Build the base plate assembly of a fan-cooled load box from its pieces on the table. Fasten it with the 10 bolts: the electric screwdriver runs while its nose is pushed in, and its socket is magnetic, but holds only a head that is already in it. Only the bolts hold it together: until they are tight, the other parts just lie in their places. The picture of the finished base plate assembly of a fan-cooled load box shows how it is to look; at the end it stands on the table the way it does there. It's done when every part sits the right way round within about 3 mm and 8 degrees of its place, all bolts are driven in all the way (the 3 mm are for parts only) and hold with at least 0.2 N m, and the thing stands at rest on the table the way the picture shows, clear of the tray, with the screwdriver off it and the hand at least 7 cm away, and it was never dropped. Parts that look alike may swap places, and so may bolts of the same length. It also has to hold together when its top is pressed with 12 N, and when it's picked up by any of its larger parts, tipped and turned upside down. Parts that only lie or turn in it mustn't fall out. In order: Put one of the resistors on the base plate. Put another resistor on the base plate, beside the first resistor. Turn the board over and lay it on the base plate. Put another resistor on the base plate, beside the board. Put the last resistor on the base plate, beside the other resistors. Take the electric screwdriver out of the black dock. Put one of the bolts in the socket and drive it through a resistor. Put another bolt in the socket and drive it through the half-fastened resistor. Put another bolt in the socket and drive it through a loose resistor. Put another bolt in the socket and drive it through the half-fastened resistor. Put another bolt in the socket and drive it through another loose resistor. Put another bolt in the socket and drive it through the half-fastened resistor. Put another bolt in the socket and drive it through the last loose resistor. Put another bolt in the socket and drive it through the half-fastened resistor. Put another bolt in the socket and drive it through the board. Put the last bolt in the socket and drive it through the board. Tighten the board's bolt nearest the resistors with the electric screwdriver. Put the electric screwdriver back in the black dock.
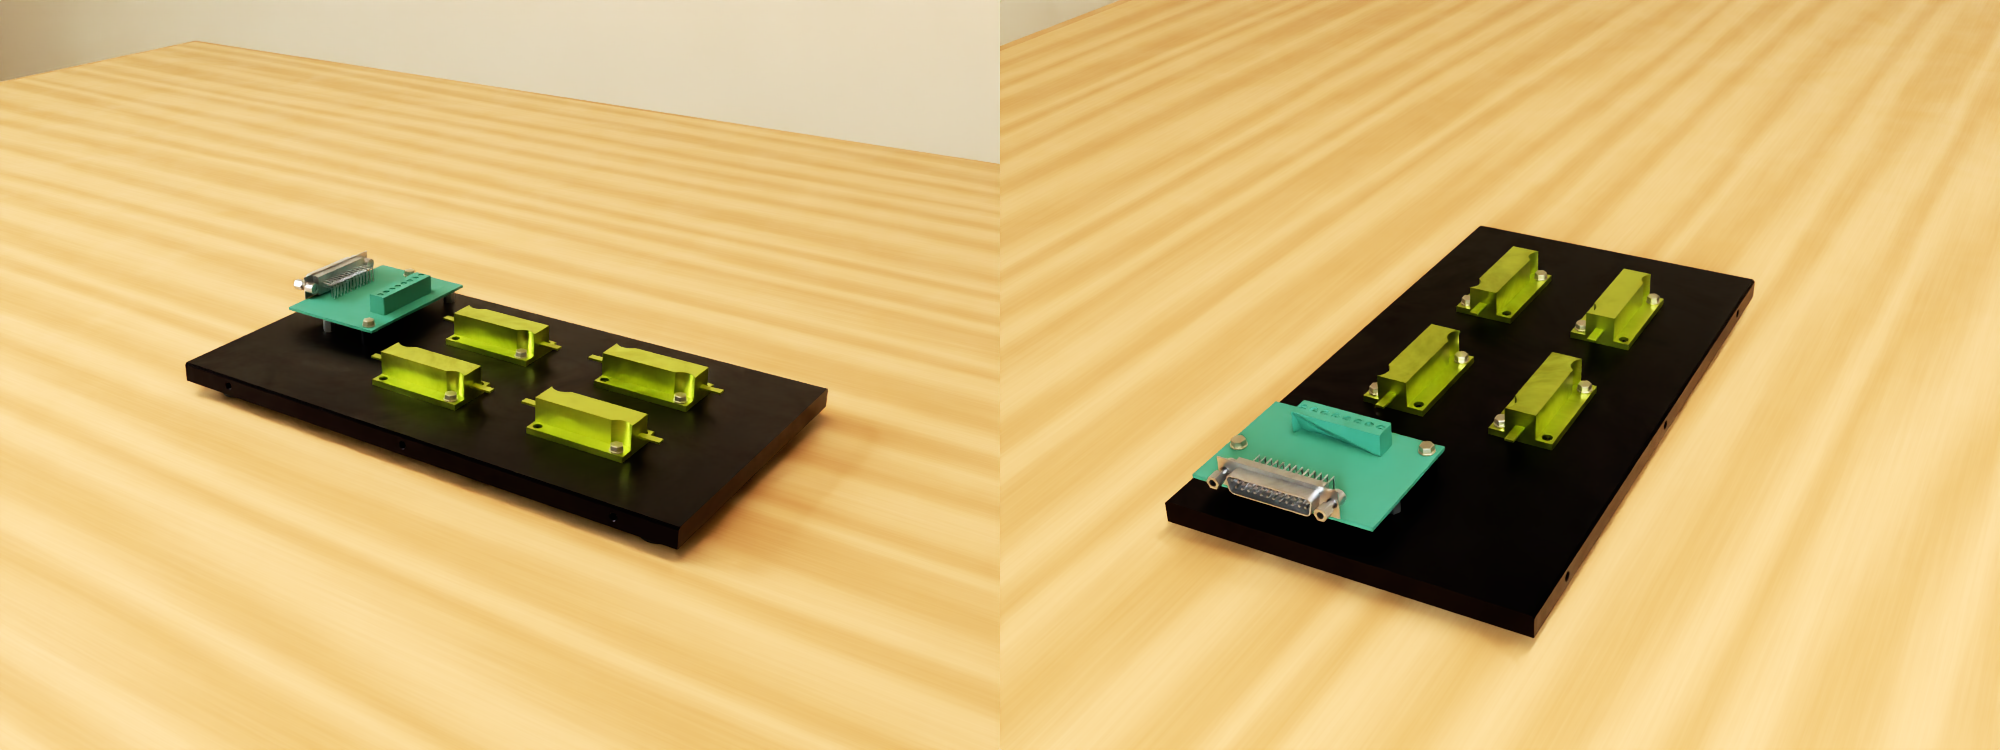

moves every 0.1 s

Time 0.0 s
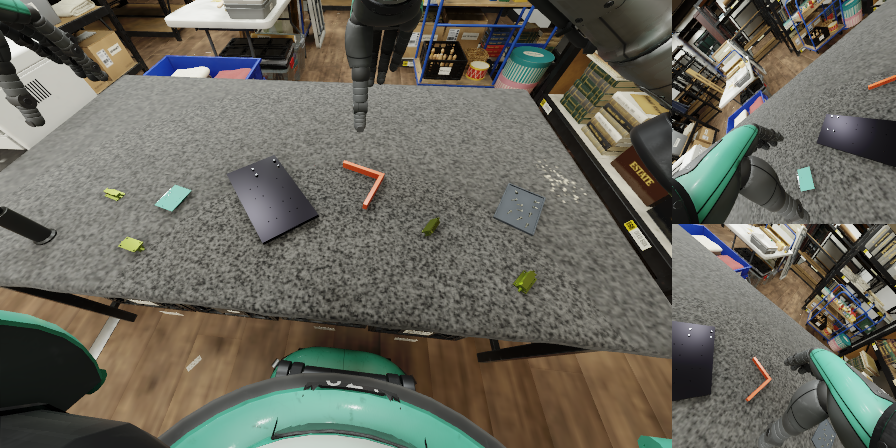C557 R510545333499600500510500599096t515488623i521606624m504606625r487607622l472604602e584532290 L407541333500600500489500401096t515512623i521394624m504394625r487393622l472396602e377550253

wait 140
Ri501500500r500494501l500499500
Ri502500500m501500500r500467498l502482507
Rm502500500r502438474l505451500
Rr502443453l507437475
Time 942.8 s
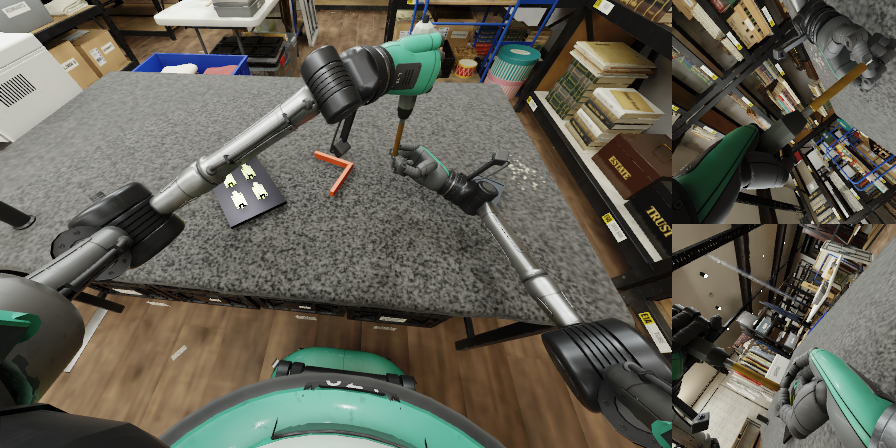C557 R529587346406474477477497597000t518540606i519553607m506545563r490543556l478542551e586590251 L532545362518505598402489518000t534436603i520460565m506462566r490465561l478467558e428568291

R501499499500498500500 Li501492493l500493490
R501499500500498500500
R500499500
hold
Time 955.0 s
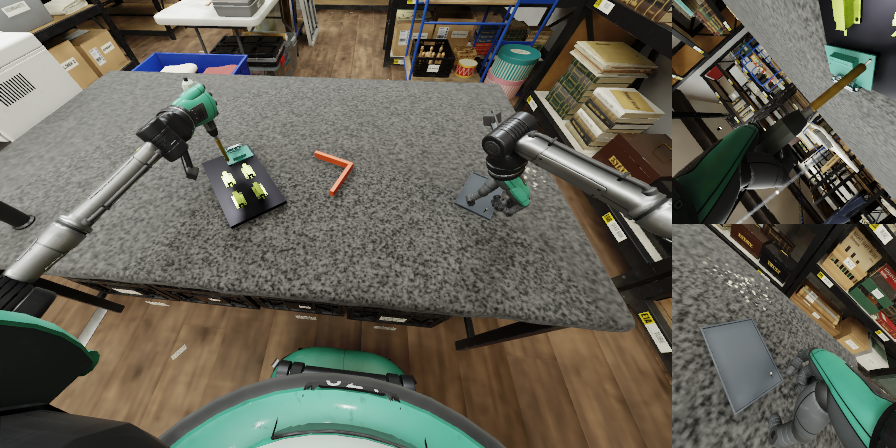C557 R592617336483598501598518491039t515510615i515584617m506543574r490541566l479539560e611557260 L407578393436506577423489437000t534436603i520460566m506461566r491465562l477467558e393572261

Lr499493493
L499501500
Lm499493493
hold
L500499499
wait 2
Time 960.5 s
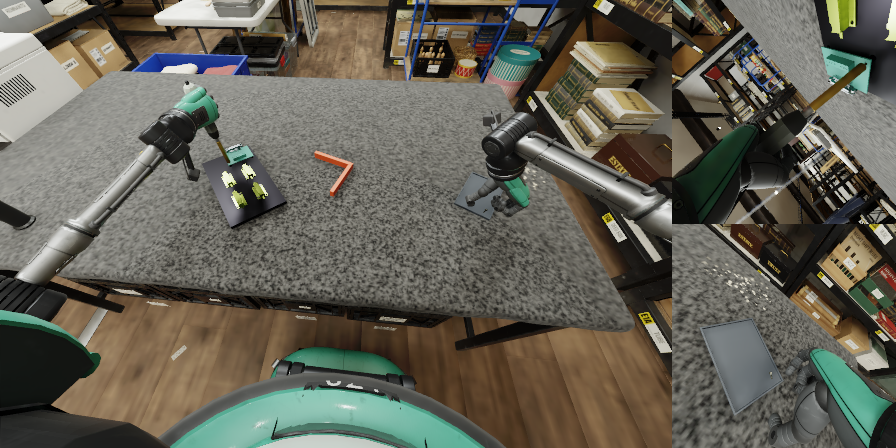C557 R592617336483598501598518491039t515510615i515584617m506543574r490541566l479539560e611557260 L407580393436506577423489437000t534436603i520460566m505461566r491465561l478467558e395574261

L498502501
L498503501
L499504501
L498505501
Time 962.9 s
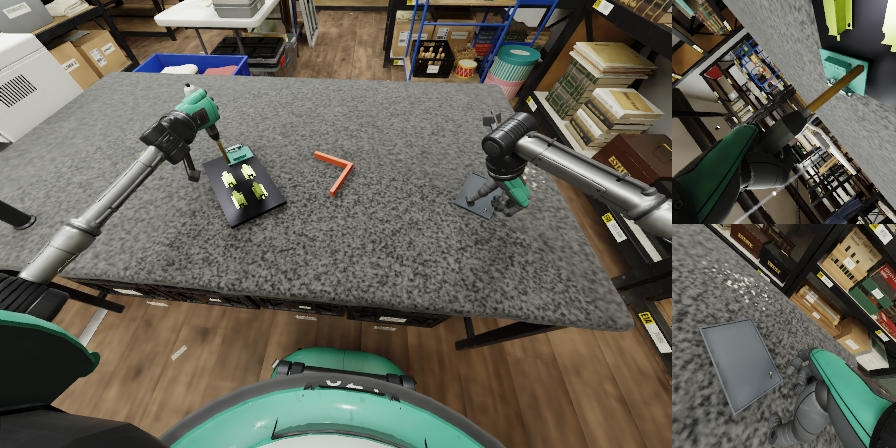C556 R593613340482598502598518490039t515510615i515584617m506543574r490541566l479539560e611552264 L407577398437508577423489438000t534436603i521460565m505462566r490465561l478467558e396570266

hold
L499505500
hold
L499506501
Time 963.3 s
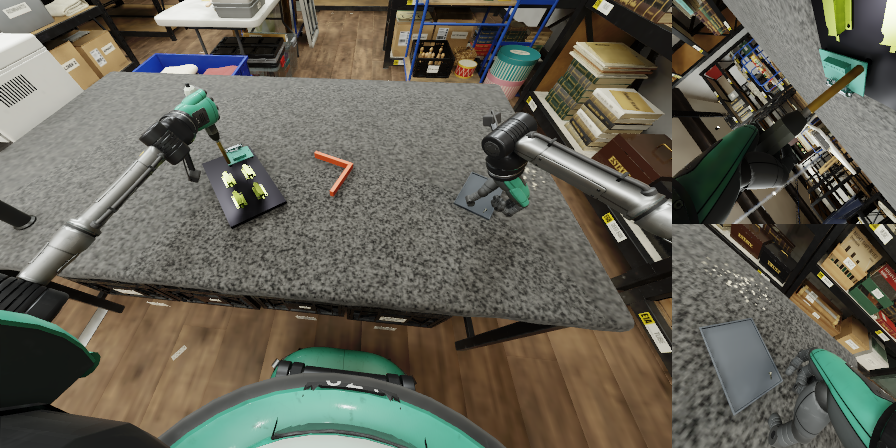C556 R593613340482598502598518490039t515510615i515584617m506543574r490541566l479539560e611552264 L407577398437508577423489438000t534436603i520460566m506461566r490465561l478467558e395570266

Lm500492493
hold
L499504500
L499503500m499492493
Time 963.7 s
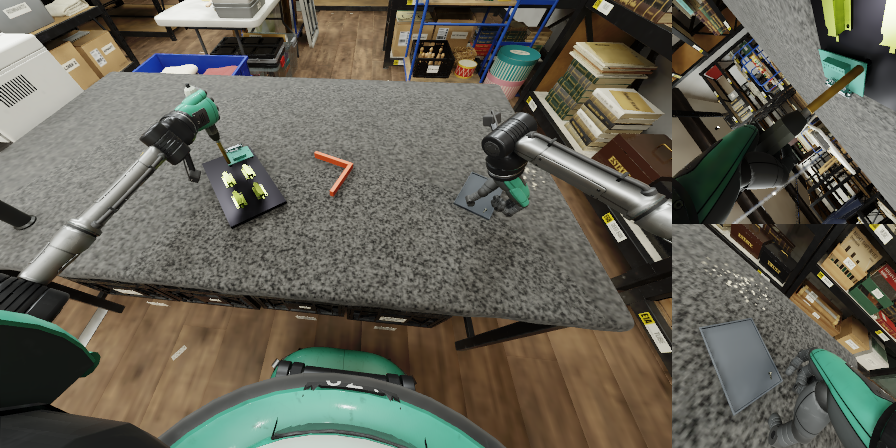C556 R593613340482598502598518490039t515510615i515584617m506543574r490541566l479539560e611552264 L407578398437508577423489438000t534436603i520460566m506461566r490465561l478467558e396570266

L499501499
L500500499
L500499498i501492493l500493491
L500497499
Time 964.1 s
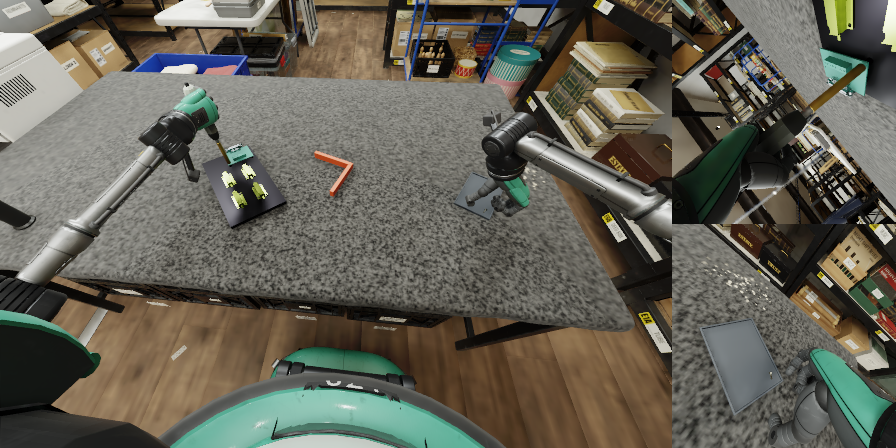C557 R592617336482598502598518491039t515510615i515584617m506543574r490541566l479539560e610557261 L406581393436507577423489437000t534436603i520460566m505461566r490465561l478467558e395574261

L499496499
L499494500
L499491500l500493490
L499489500
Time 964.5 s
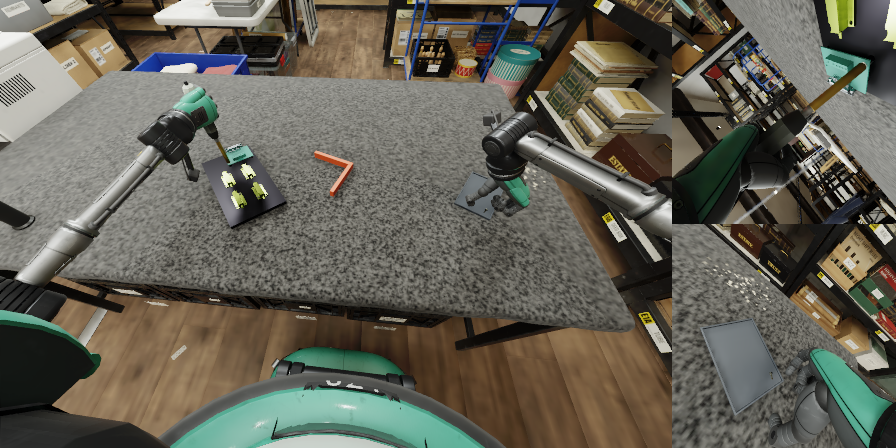C557 R592617336483598501598518491039t515510615i515584617m506543574r490541566l479539560e611557260 L406580393436506577423489437000t534436603i520460566m505461566r490465561l478467559e395574261

L500491500
L501493500500500500500
L501495500i501492492
hold
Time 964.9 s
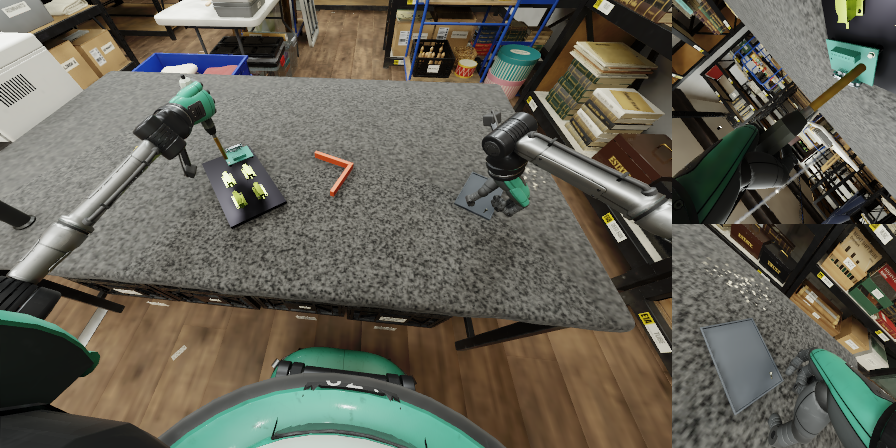C557 R592617336483598501598518491039t515510615i515584617m506543574r490541566l479539560e611557260 L406577393436505577423489437000t534436603i520460566m505461566r490465561l478467559e394573261

hold
hold
Lm500493493
hold
hold
hold
hold
Ll500493489
hold
Lr500493493
hold
hold
hold
Lr499493493
hold
hold
hold
hold
hold
hold
Ll501493489
hold
hold
hold
Lr499493493
hold
Lm501493493l500493490
hold
hold
hold
Lm500493493
hold
Lm499493493
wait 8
Li501493492
hold
hold
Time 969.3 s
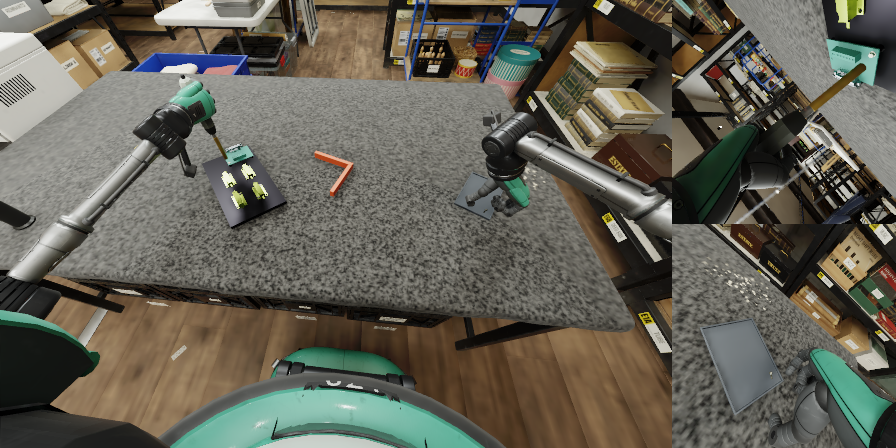C557 R592617336483598501598518491039t515510615i515584617m506543574r490541566l479539560e611557260 L406577393436505577423489437000t534436603i520460565m505461566r490465561l478467558e394573261

hold
hold
hold
hold
hold
hold
Li500492492
hold
hold
hold
hold
Li501492492
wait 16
Lm500492494
Rt500500499i500500499
Rt500502500i500498500
R501500500500499499500t501508499i501492499m500500498r500500498l500501498
R502500499t501516497i501485497m500500497r500500497l501500497 Li502492493
R503500499500497498500t502524494i503476493m500500497l501500497
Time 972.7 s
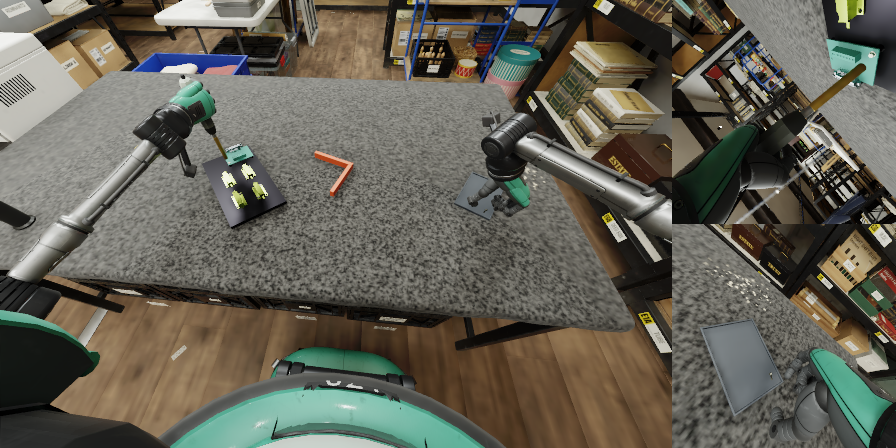C557 R592617336483599501598517492023t516520613i516573614m506543572r490541564l479539558e611557260 L406577393436505577423489437000t534436603i521460566m505461566r490465561l478467558e394573261

R504501498500496497500i502483494m500500497r500500497l501501497 Lm500493493
R505502498500495497500t502517493i503485492m500500497r500500497l501500497 Ll500493491
R506502497500495496500t502511488i502491489m500500497r500500497l500500498
R507503497501493495500t502511488i502490489m500500497r500500497l500500498 Li500492492
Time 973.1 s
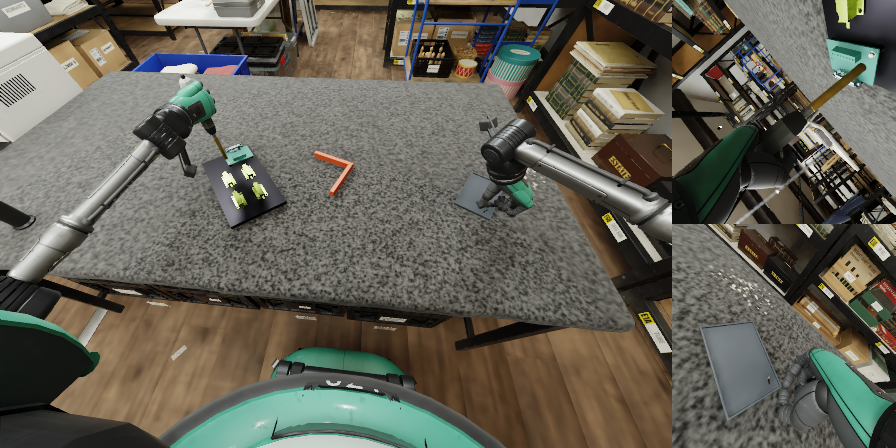C557 R595618335489599500599511499000t518541603i519554603m506543568r490540561l479539555e612556259 L406577393436505577423489437000t534436603i521460566m506461566r490465561l478467559e394573261

R508505498501492494500t502508493i502493495m500500497r500500497l500500498
R510507499500491494500t502510495i502491497m500500497l500501498 Ll500493490
R510509501500491494500t501508497i501493499m500500497r500501497l500501498
R508511502500491494500t502513493i502488495m500500497l500501498
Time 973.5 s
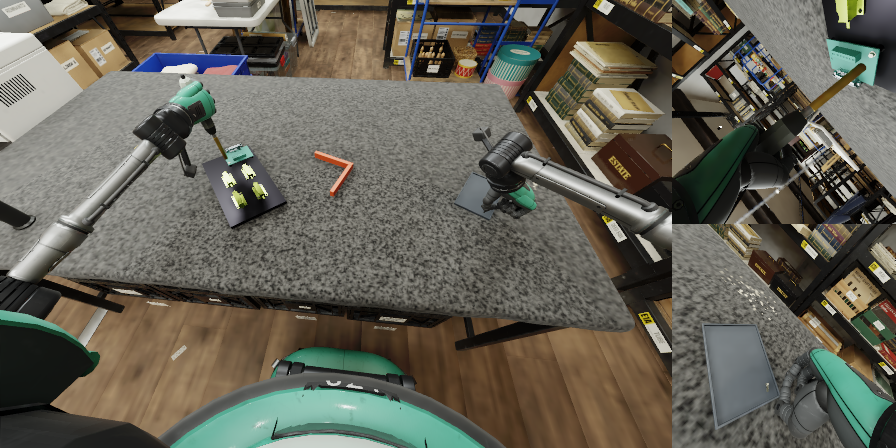C557 R599621335497600499599503511000t518542603i519553604m506543564r490541558l479540552e613556258 L406577393436505577423489437000t534436603i520460566m506461566r490465561l478467559e394573261

R505512503501494495500t502515491i503486493m500501498
R502511503501497497500t502516490i503485492r499501499l500501499
R500510502t502517489i503484491m500502499
R500507501500499500500t503518488i504484490r499501499
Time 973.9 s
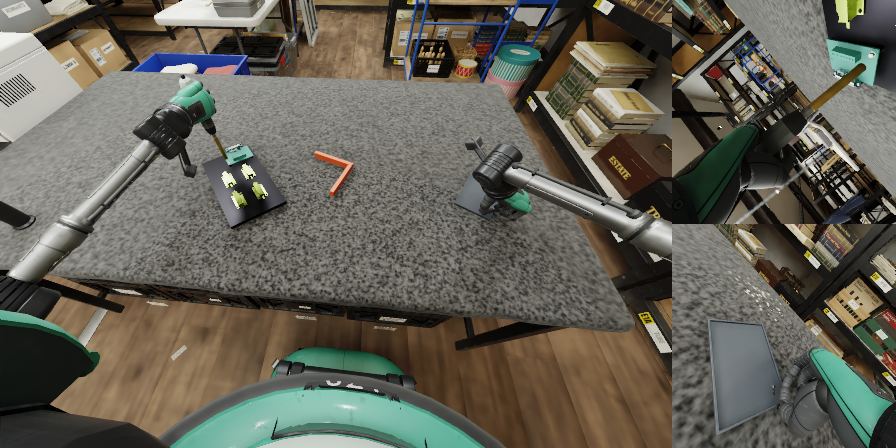C557 R600626336500600500599500515000t518542605i519552606m506545562r490542556l478541551e612558258 L406577393436505577423489437000t534436603i520460566m506461566r490465561l478467559e394573261

R500504501t503519487i504483489r500501499
R500501503i504483488
R498501509
R497501519t503520485i504482487r500501500e489500515
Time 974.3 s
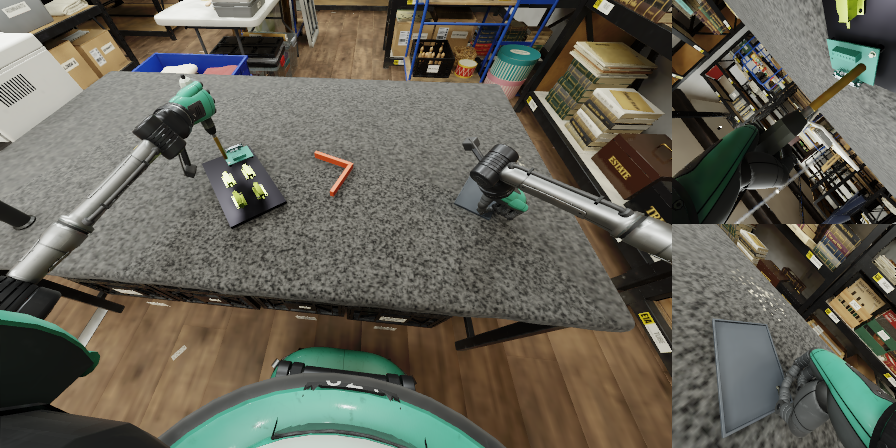C557 R599627339500600500599500516000t518543605i519552607m506545562r490543556l478542551e611559259 L406577393436505577423489437000t534436603i520460566m506461566r490465561l478467559e394573261

R497501524
R497500524t503519486
R497498517t502517488i503484489m500499502r500500501l500500501
R498496508t501509494i502491495m500499505r500499502
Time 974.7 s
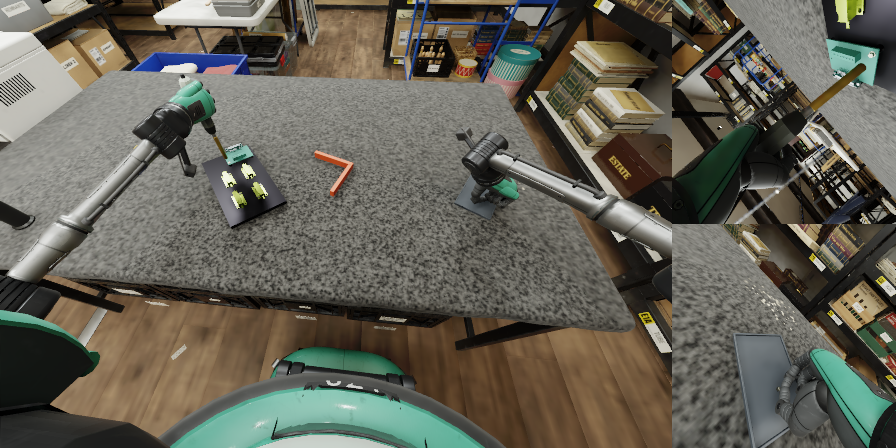C557 R598627347500600500599500516000t518543605i519552607m507545563r490543556l478542551e605559266 L406577393436505577423489437000t534436603i520460566m506461566r490465561l478467559e394573261

R499492502t500496500i500503500m500498510r500498505l501498505
R500487499t499496501i499504501r500498508l501498507
R500485498500498500500t500492501i499507501m500500504r500498507l501498507 Lm500493492
R500485496500495500500t500492501i499507501m500500502 Ll500493489
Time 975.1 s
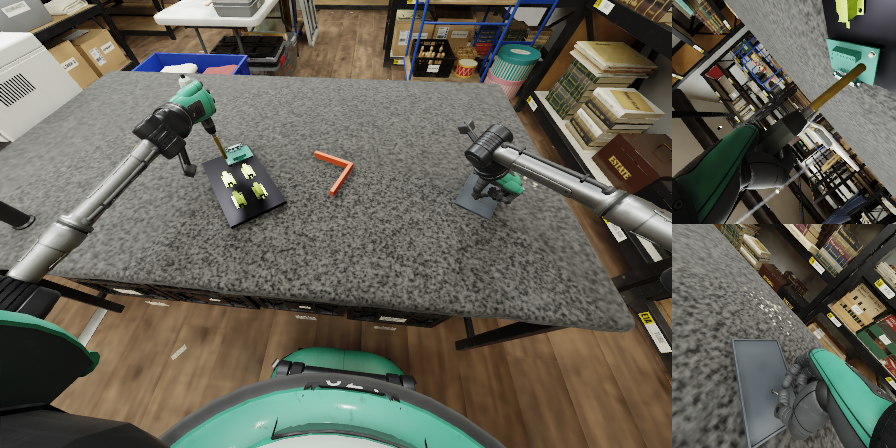C557 R598622347500600500598500518000t518537606i518557608m507543571r490540564l479539558e606558266 L406577393436505577423489437000t534436603i520460566m506461566r490465561l478467558e394573261

R499487495500492500500m500500502r500500502l500500502
R498490494500489500500t499493500i499506500
R498493493500486501500i499505500m500500502r500500501
R498496492499485501500t499493501i499506500
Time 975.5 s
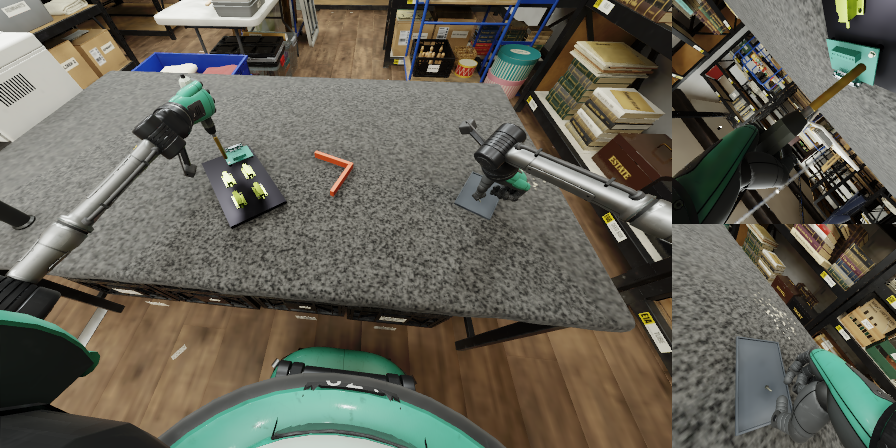C557 R597618345500600500594500534009t517529606i518564608m507543574r490540566l479539560e610555261 L406577393436505577423489437000t534436603i520460566m506462565r490465561l478467558e394573261

R498497491498483503500t500496500
R497498491497480505500t500494500i500505500e515489483
R498498491496479507500i500505500 Lm499493493
R498497491495480508500t499491500i499509500
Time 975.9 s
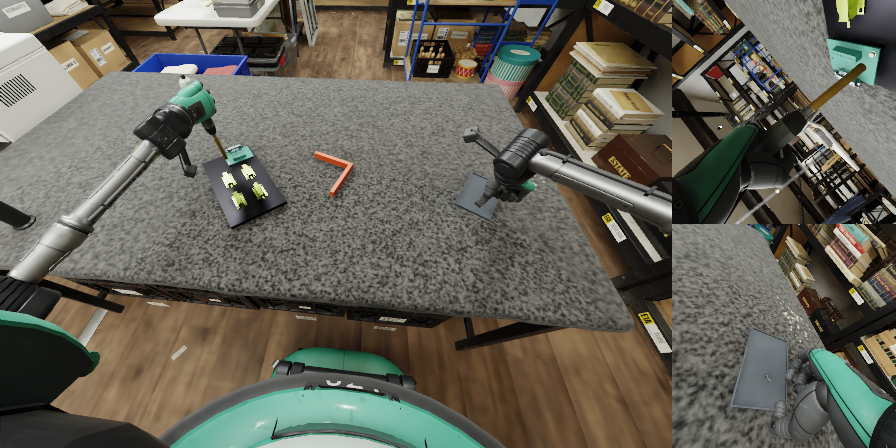C557 R596618341494600494581508557018t517523606i517570608m507543574r490540566l479539560e616552255 L406577393436505577423489437000t534436603i520460566m505462565r490465561l478467558e394573261

R498499492495483508500t498488506i498513506
R499499494496488506500t498487509i498510507
R499499497498493504500i499508507
hold
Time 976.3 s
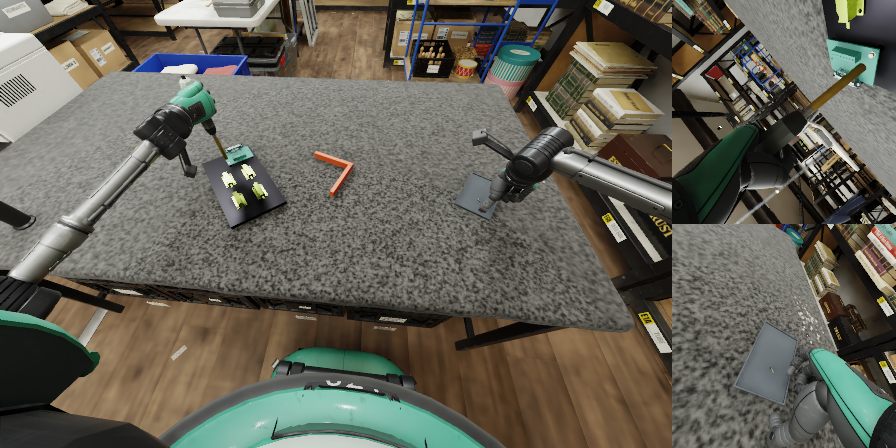C557 R595618339488599488571517569038t515510615i515583615m507543574r490540566l479539560e619550251 L406577394436505577423489437000t534436603i520460566m505462565r490465561l478467558e394573261

hold
R501500499 Lm500492493
Lr498493493
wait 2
Lr499493493l501494490
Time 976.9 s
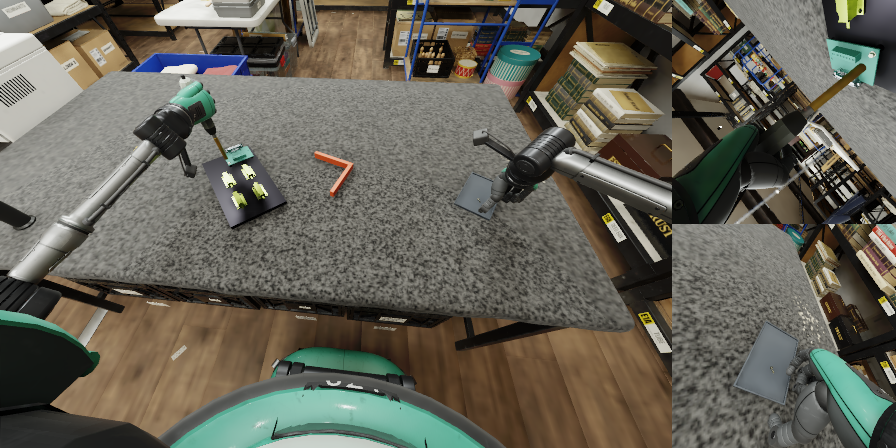C557 R595618339488599488571517568039t515509615i515584616m507543574r490540566l479539560e619550251 L406577394436505577423489437000t534436603i520460566m506461566r491465561l478467558e394573261

hold
hold
hold
Lr500493493
Lm501492493l500491489
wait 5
Lm499492494l499492489
Rt500502500i500499500
R500500500501501500500t500506499i500494499m500500499r500500499l500500499
R501500500502503500500t501514498i501486498m500500497r500500497l500500497
R502501500503505500500t502522496i503478495 Lm500493493
R503501500505507500500t502520495i503481494m500500497r500500497
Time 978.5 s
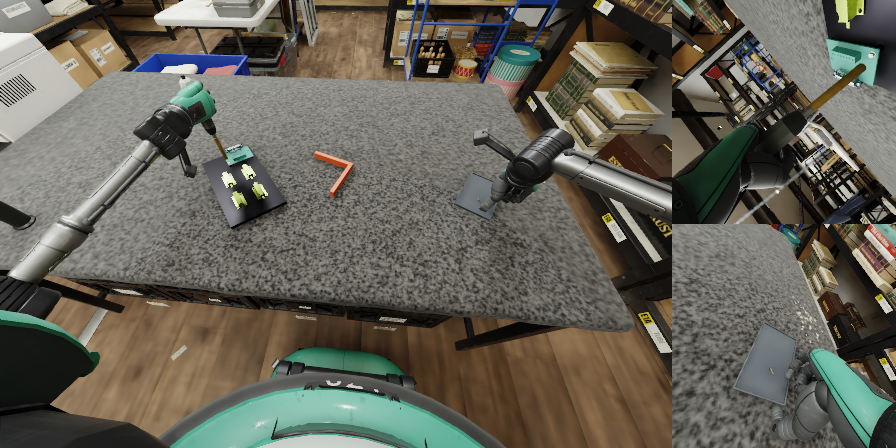C557 R595618339487599491573516566020t516522614i516571614m507543572r490540564l479539557e619550250 L406577393436505577423489437000t534436603i520460566m505461566r491465561l477467558e394573261

R503501501507509500500t502518494i503484493m500500497r500500497l501501498 Ll500492489
R503502501508511500500t502514486i503489487m500500497r500500497l501501498
R504503501508512501500t502513486i502489488m500500497r500500497l501501498
R505504501509514501500t502510490i502492493m500500497r500500497l500500498
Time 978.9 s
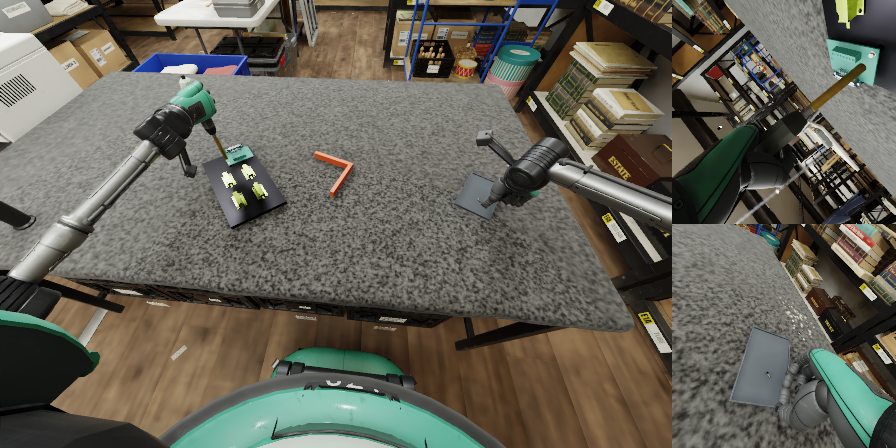C557 R597619340486599503582510556000t518541602i520554602m507543568r490540560l479540555e620552249 L406577394436505577423489437000t534436603i520460566m505461566r491465561l478467558e394573261

R506505502511516500500t501509496i501492498m500500497l500500498
R506506501512516500500t501506498i501494500m500500497r500501497l500500498 Lr499493493
R505505501512516500500t500506498m500500497l500500498
R504503500510514500500t499493504i497506505m500499507r500500507l500499506
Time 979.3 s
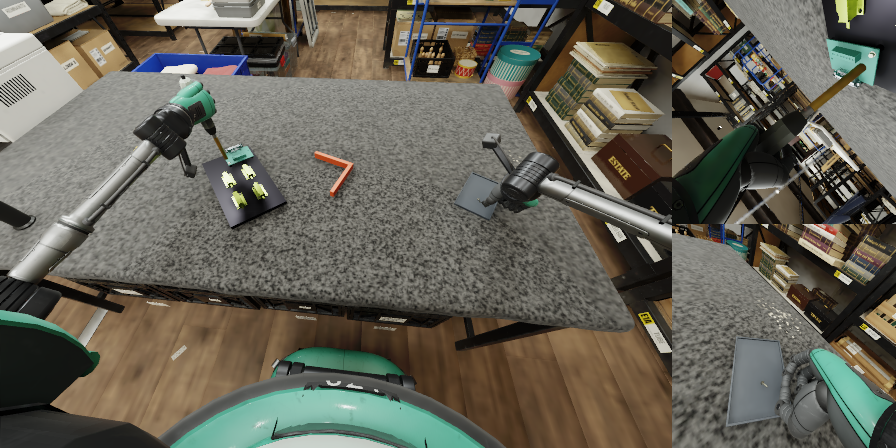C557 R599621342489597521593503538000t518542603i521553604m507543565r490541557l479540552e619554247 L406577393436505577423489437000t534436603i520460566m505461566r490465561l478467558e394573261

R503502501507510500500i498506504
R502501501505506500500
R501501500502503500500i499502501m499501504
R500500499r500500501l500500501 Li501492493
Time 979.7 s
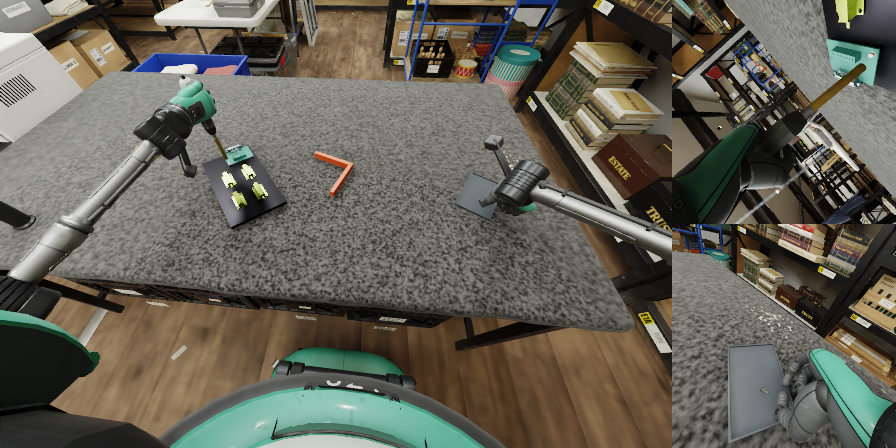C557 R600622343491595530596500528000t518536607i519559608m506542573r490540565l479539559e619556247 L406577393436505577423489437000t534436603i520460566m505461566r490465561l478467558e394573261

Ri499500500
hold
hold
Ll501492489
hold
hold
Li501492492
Ll501493490
hold
Ll500493490
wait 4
R500500501
R499502504500499500500 Lm500493492
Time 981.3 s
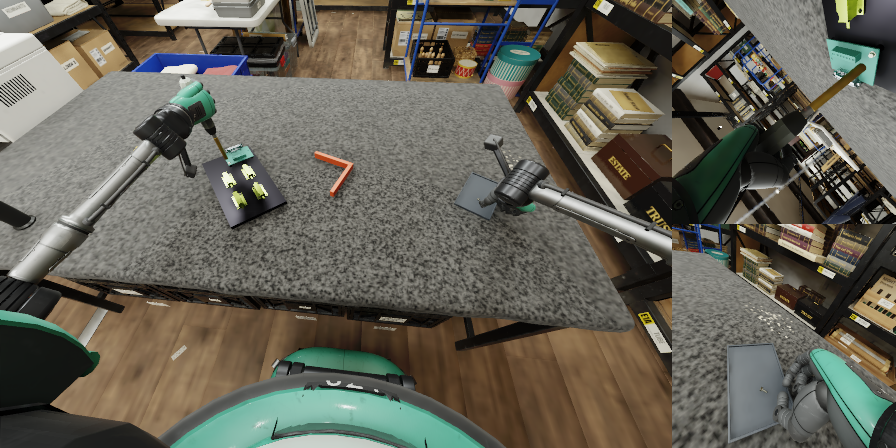C557 R600622343491595529596500528000t518535607i518559608m506543574r490540566l479539560e619556248 L406577393436505577423489437000t534436603i520460566m505461566r490465561l478467558e394573261

R497504508500497500500e497500506
R495507512500495500500
R495509513501495500500 Lm500493493
R497511510501496500500
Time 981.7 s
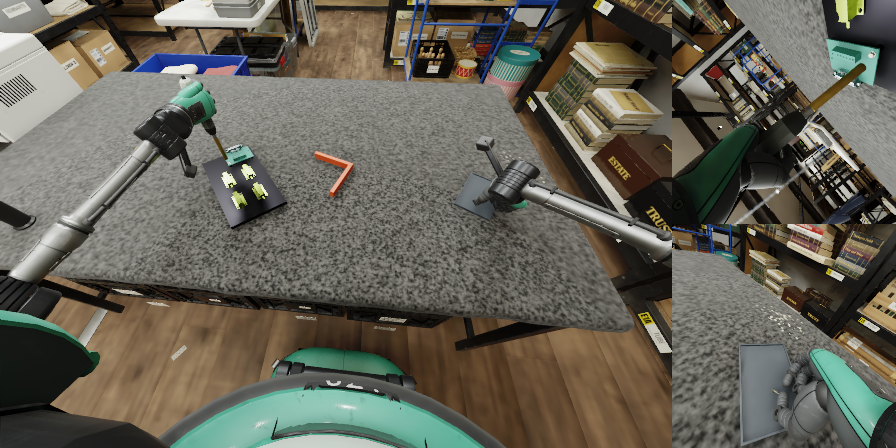C557 R598625347490595529594500534000t518535607i518559608m506543574r490540566l479539560e617557251 L406577394436505577423489437000t534436603i520460566m506462565r490465561l478467558e394573261

R498510506
R500507502500499500500
R500504500
hold
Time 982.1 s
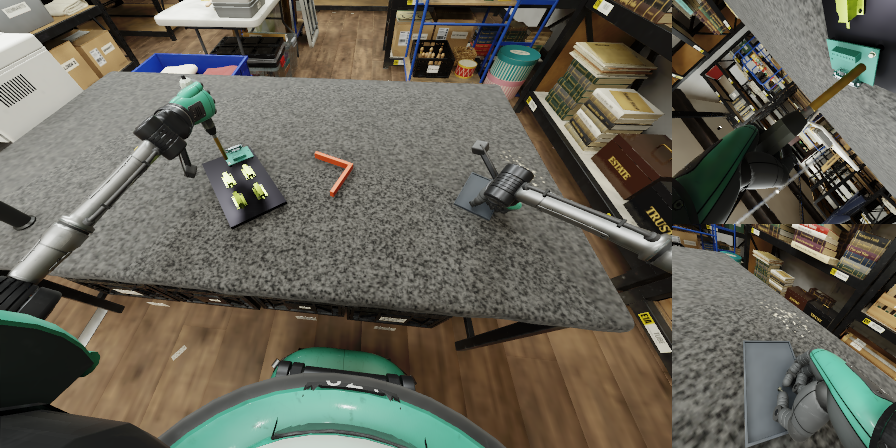C557 R598628348489595529594500535000t518535607i518559608m506543574r490540566l479539560e616558252 L406577394436505577423489437000t534436603i520460566m506462565r490465561l478467558e394573261

R500500500
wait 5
R499501500 Ll500493490
hold
R499501499t499499500
R500501499
Rt499499500i500499500 Lm499492494
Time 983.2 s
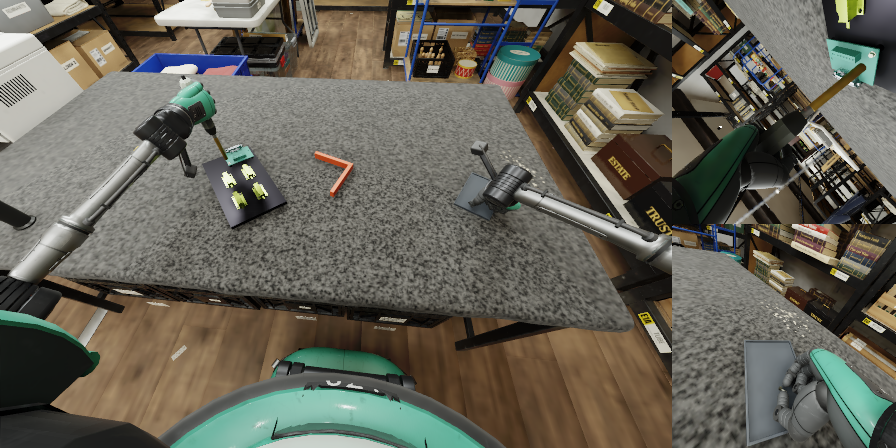C557 R598628349489595529594500535000t517536606i518559608m506543574r490540566l479539560e615558252 L406577394436505577423489437000t534436603i520460566m506462565r490465561l478467558e394573261

Rt500500499
Rt501503499i501497499m500501498r500500498l500500498
Ri501496498m501500497r500500497
Rm501500497l501500497
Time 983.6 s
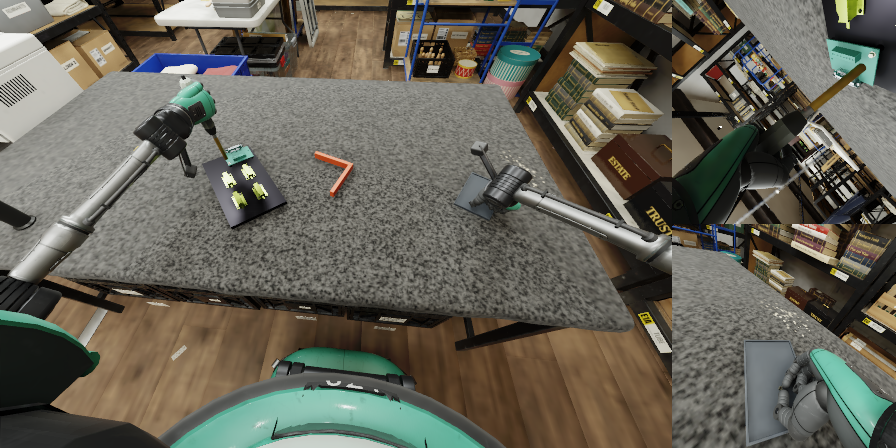C557 R598629348489595529594500535000t518538605i519556606m506543572r490540564l479539558e615558252 L406577394436505577423489437000t534436603i520460566m505461566r490465561l478467558e394573261

R500498499t500502499m500500497r500500497
R500501500i500499500m500500497r500500497l501501498 Lm500493493
Rm500500497l500500498
R500502500t500501500i500499500m500500497r500500497l500500498
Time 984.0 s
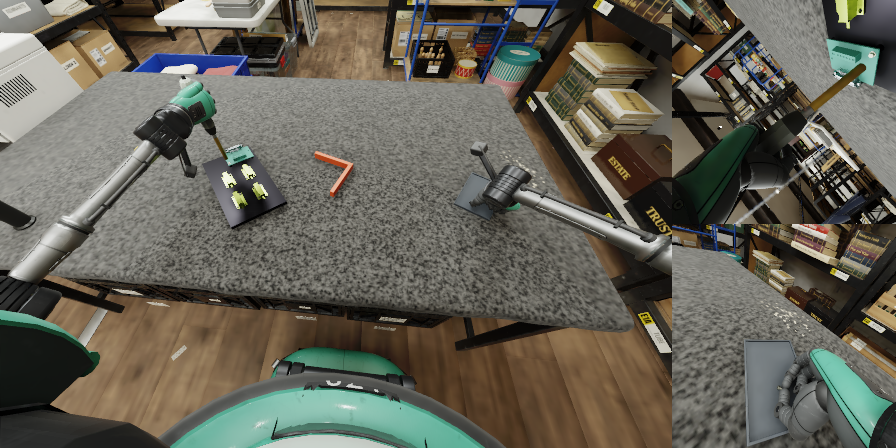C557 R598629349489595529594500535000t518539604i519554606m507543568r491540561l479540555e615559252 L406577394436505577423489437000t534436603i520460566m505461566r490465561l478467558e394573261

Rt500501500m500500497l500500498
Ri500499500r499501498l500501498
Rt500501500m500501498
Rl500501499 Lm500493493
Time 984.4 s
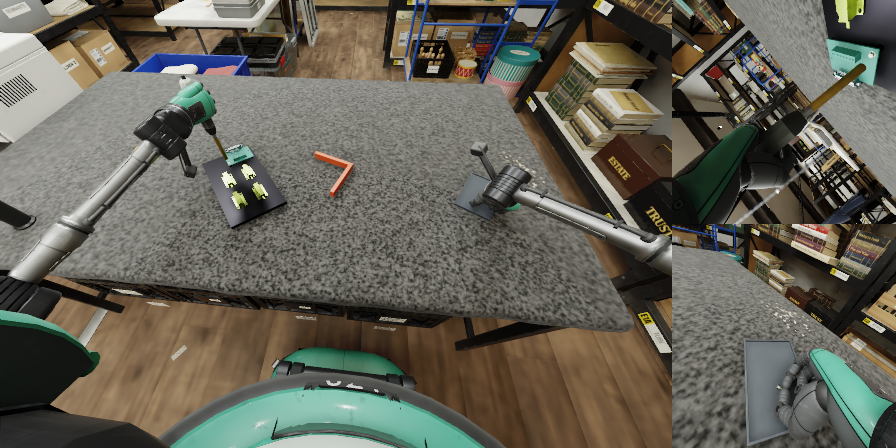C557 R598629349489595529594500535000t518540604i519554606m506544565r490541558l479540553e615559252 L406577394436505577423489437000t534436603i520460566m505461566r490465561l478467558e394573261

Rr500501499l500501499
hold
Rt500501500i500499500r500501499
hold
Li500492492
Rt500502500
hold
